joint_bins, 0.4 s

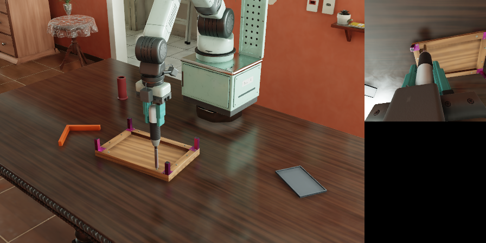R joints -15 43 3 90 -2 48 9, 512 129 206, -2 0 -100, 17 -98 0, 33. Camera 1365 983 815, -67 -58 -46, -65 76 0

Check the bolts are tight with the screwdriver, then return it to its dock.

128 130 128 128 128 126 128 0
